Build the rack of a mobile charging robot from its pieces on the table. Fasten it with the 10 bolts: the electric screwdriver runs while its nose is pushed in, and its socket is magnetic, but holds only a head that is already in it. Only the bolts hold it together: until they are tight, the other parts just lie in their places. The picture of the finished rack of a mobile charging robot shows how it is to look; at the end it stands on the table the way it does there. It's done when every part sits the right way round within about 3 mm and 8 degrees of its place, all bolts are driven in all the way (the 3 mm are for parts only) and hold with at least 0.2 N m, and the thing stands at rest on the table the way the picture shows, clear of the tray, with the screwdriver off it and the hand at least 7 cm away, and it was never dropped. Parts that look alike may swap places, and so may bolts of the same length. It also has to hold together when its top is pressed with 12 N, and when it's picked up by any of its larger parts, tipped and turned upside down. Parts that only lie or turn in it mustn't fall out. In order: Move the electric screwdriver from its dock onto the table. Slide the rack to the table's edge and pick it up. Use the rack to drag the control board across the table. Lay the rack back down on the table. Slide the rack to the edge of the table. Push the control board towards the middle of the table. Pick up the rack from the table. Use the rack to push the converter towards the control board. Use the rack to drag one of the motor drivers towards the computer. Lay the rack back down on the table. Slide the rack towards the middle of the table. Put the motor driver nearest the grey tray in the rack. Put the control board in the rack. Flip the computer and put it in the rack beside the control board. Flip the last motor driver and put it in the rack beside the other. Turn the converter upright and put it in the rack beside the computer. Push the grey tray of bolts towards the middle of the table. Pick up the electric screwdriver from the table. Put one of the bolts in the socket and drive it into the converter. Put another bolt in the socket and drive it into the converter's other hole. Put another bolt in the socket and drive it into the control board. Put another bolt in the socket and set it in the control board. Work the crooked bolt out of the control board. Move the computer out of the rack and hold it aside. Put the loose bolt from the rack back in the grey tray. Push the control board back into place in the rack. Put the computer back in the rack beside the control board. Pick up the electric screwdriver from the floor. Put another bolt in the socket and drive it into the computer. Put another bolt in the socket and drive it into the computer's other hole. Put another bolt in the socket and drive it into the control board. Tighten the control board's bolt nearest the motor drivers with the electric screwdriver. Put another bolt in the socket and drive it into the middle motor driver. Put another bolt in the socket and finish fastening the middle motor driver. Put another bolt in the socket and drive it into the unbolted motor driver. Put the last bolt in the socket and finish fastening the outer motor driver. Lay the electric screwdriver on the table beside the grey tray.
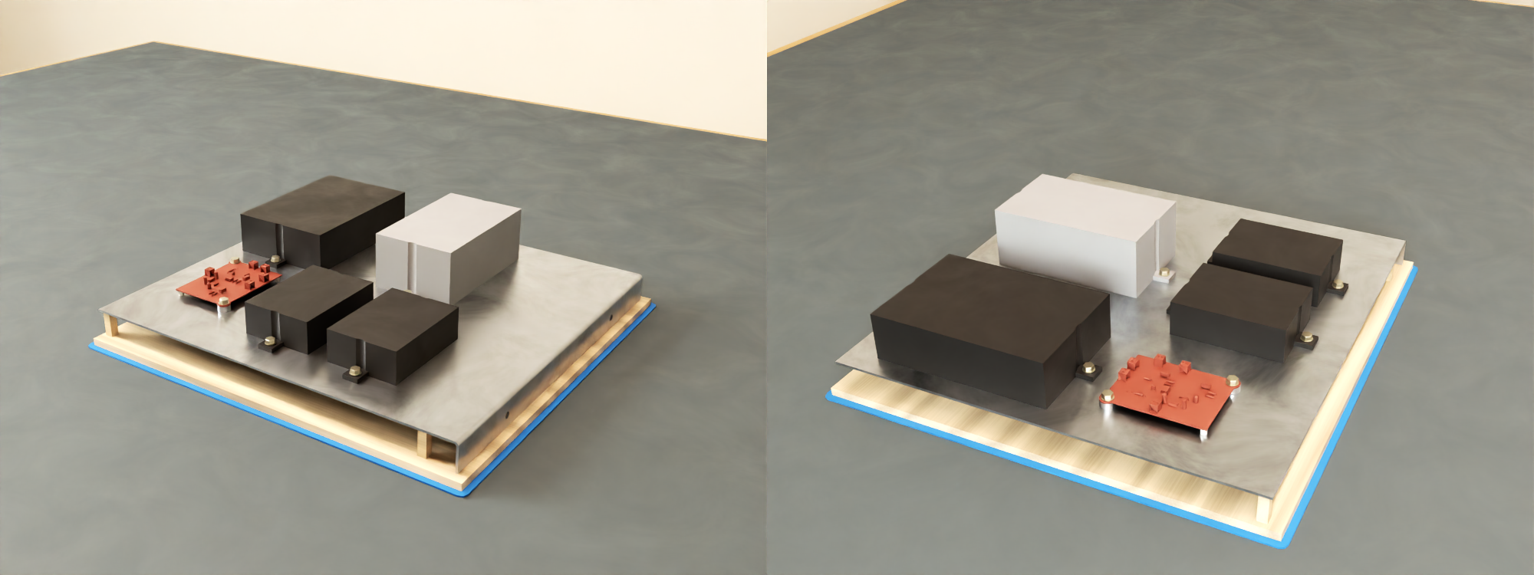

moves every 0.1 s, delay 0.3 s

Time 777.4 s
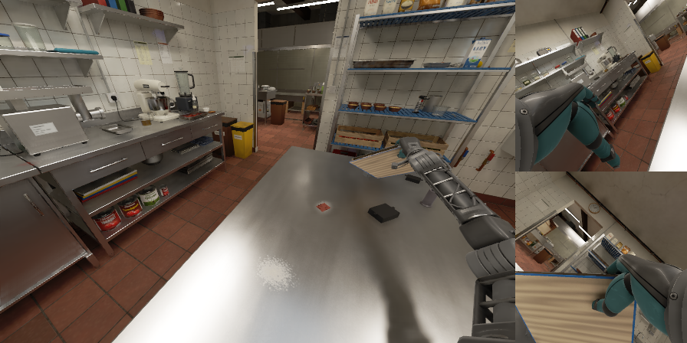C530 R666580438538561569507424564019t515528624i523562626m503561627r488561623e631586302 L387614256478587545536550421096t515512623i522394624m504394625r488393622e410591125 E454530

R498498501496499504500
R499501501495500504500t503544478
R499497502495500504500
R498499502495500504500
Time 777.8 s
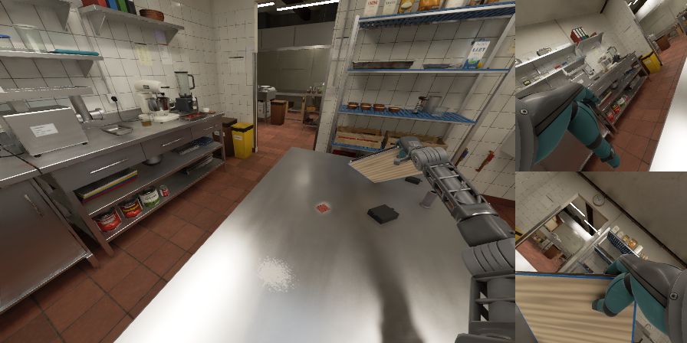C530 R663581436532570564512430571019t514528624i523562626m503561627r488561623e627587302 L383615257478586545535550421096t515512623i522394624m504394625r488393622e405592126 E454530

R499500502495500504500
R500500501497500503500m501491496r501490495
Rt504545478i497474487
Rr501491496
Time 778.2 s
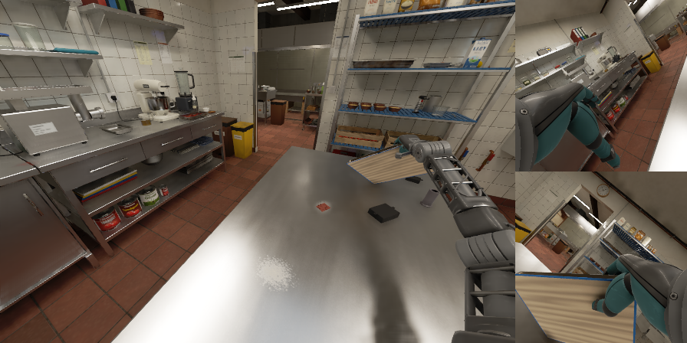C530 R663581437527577558515438577019t514527624i523561625m503561626r488560622e628583307 L387614256478587545536550421096t515512623i522394624m504394625r488393622e410591125 E454530

R500500500500500500500r501492497
Ri499473487
hold
R501499501
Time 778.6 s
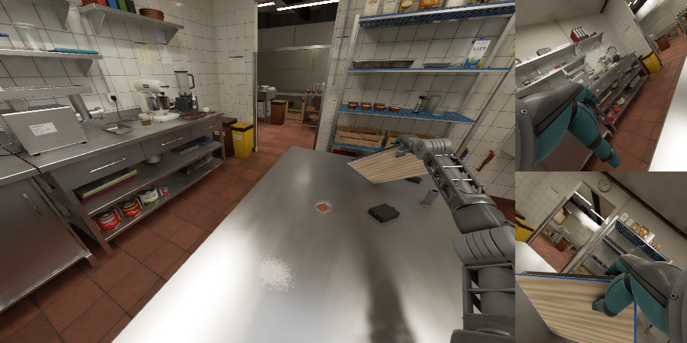C530 R663581437525580555517440578019t515527625i521561625m503560625r488559621e627582308 L387614256478587545536550421096t515512623i522394624m504394625r488393622e410592125 E454530

Rr500493497
hold
hold
hold
hold
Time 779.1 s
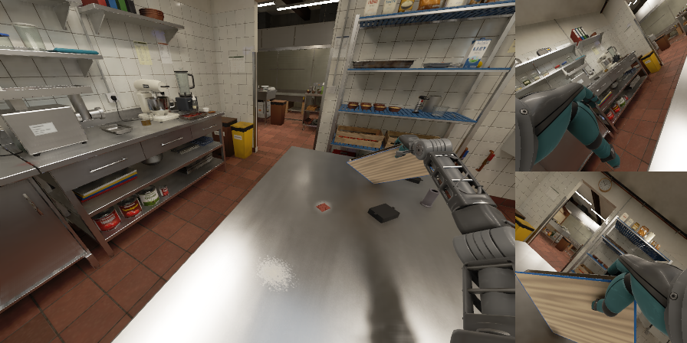C530 R663581437525580555517440579019t515527625i520561625m503560625r487558621e627582308 L387614256478587545536550421096t515512623i522394624m504394625r488393622e410592125 E454530

hold
Rm501492497
hold
hold
hold
hold
hold
hold
Rr501494498
hold
hold
hold
hold
hold
hold
hold
hold
hold
hold
hold
hold
hold
hold
hold
hold
hold
hold
hold
hold
hold
hold
hold
hold
hold
hold
hold
Rt503546477
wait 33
Re495501505
Re494503506
Re493504507
Re493506507
